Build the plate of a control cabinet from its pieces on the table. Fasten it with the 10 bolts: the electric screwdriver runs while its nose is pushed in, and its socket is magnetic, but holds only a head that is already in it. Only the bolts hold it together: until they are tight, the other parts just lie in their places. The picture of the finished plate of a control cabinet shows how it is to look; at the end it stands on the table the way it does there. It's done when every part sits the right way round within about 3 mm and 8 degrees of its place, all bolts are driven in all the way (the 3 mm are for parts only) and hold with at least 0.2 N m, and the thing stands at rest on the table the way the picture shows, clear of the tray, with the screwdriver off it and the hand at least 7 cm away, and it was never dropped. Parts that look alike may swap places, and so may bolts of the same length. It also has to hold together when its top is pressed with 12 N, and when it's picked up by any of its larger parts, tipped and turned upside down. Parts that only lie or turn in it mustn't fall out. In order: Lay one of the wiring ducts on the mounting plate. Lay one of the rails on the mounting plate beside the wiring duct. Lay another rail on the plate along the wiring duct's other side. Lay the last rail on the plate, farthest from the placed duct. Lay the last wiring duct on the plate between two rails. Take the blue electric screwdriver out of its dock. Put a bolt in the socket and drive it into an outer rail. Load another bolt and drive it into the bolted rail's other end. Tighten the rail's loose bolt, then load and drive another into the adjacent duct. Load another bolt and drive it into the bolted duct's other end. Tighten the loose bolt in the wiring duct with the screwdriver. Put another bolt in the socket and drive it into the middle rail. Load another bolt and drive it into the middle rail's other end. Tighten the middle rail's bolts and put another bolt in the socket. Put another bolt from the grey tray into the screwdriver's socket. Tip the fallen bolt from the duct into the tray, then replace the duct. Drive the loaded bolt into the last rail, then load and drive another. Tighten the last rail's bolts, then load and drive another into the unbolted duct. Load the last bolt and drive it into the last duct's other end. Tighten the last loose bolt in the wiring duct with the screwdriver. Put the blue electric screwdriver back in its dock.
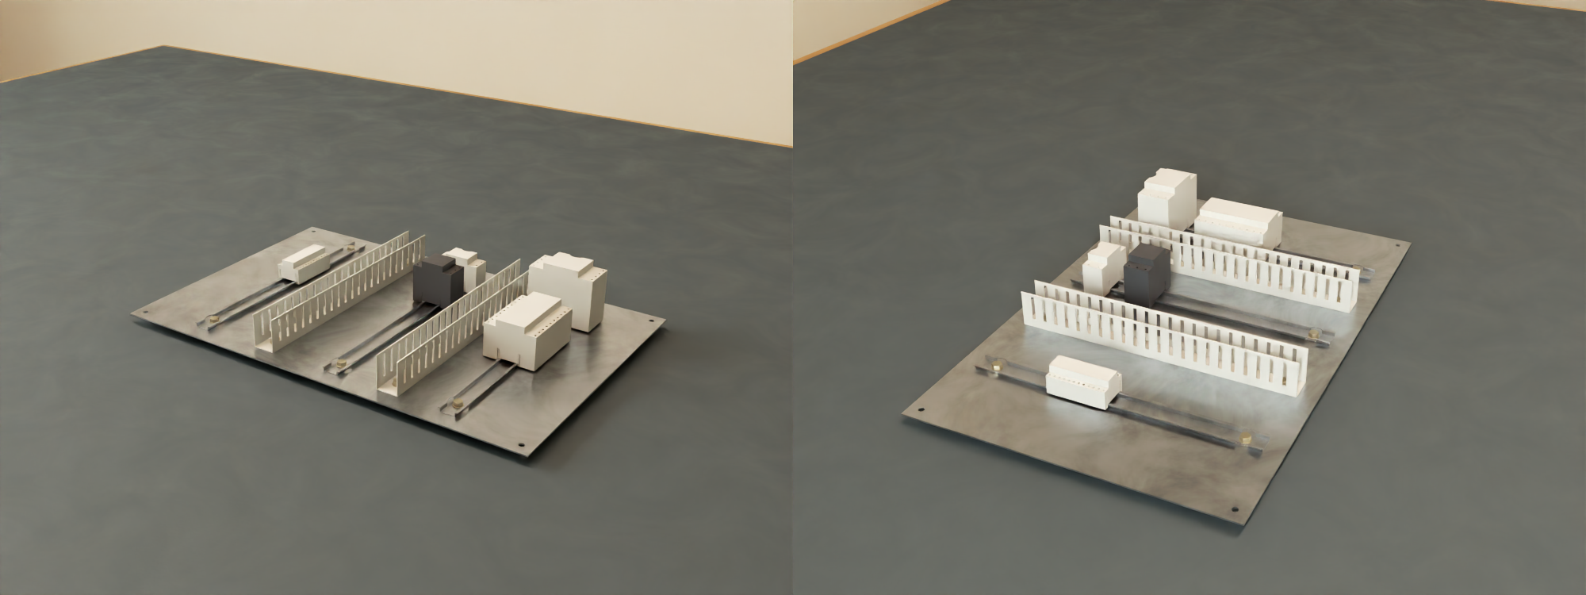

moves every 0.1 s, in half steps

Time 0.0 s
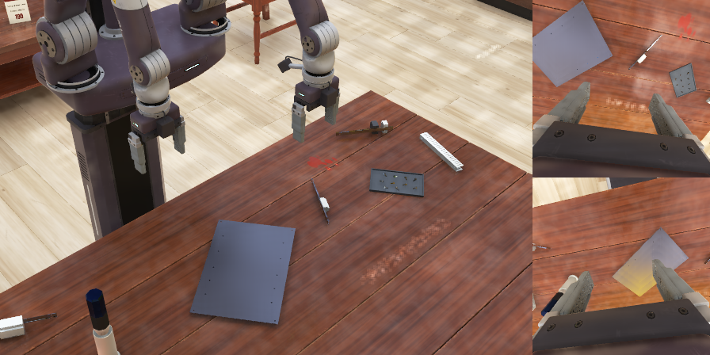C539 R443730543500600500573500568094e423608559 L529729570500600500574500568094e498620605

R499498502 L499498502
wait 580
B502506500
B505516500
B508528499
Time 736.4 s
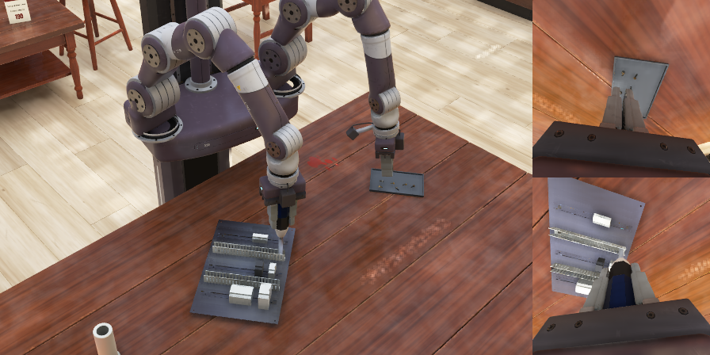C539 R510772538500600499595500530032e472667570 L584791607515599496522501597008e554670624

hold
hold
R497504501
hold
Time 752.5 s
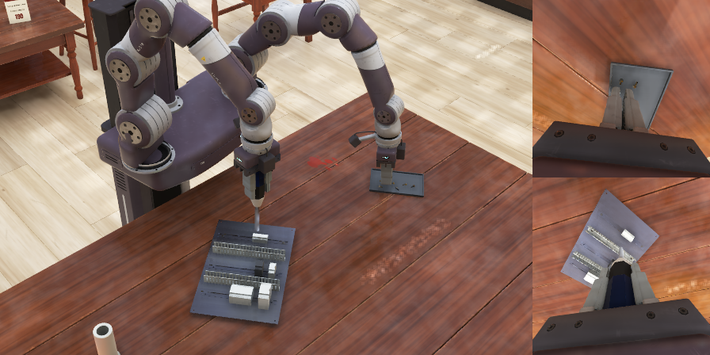C539 R496755546501600500579500562032e448654569 L584798608509600498523500597008e544684625

L500508500
hold
hold
L497498501
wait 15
L498500499
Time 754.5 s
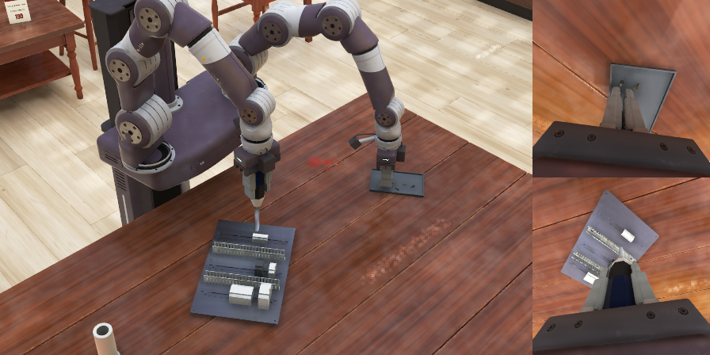C539 R496755546500600500579500562032e448654569 L584800608509600498524500597008e545685625

L499504497
L499508497
L498510499
L497510501
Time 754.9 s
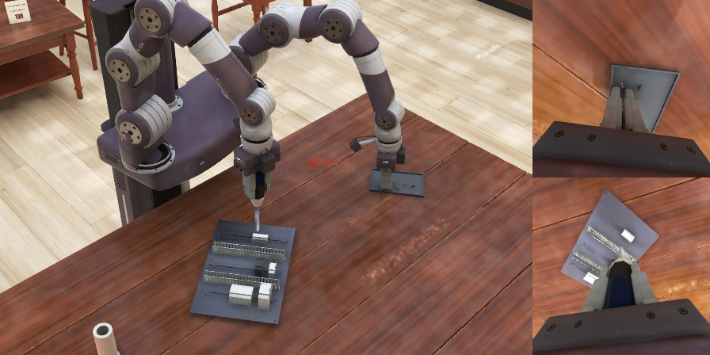C539 R496755546500600500579500562032e448654569 L585802607509600498524500597008e545686624

L497508501
L498506499
L498502499
hold
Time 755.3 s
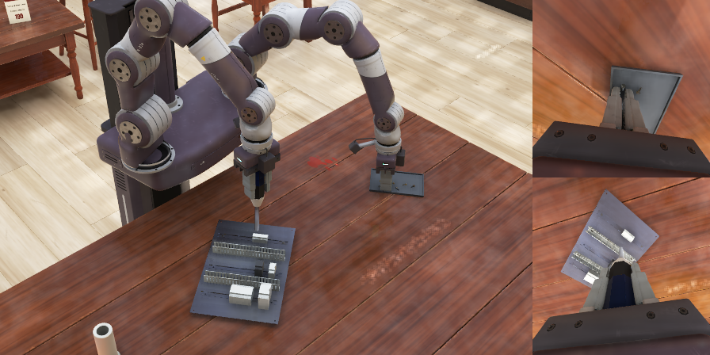C539 R496755546501600500579500562032e448654569 L584803607509600498524500597008e546687624

L498500499498502499500
hold
hold
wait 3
L497498501500500500503
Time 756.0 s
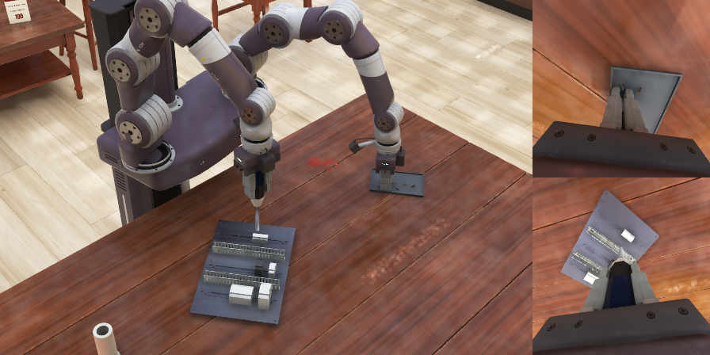C539 R496755546500600500579500562032e448654569 L584803607509600497525500597007e546687624

L497498501500500500503
hold
L496498500500500500497
L493498501
